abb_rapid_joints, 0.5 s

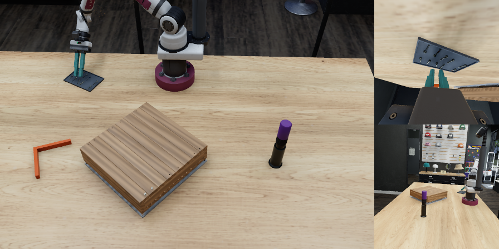R joints 110 53 99 38 66 15, 28 -410 38, 70 -9 -71, 12 99 0, 10. Camera 1241 123 1080, -67 -4 -74, -5 100 -1
MoveAbsJ [109.9,53.3,99.2,38.0,66.2,14.8], vmax, fine, tool0;
g_MoveTo 10.2;

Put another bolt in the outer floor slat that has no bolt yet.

MoveAbsJ [109.9,54.3,99.1,39.1,65.1,14.3], vmax, fine, tool0;
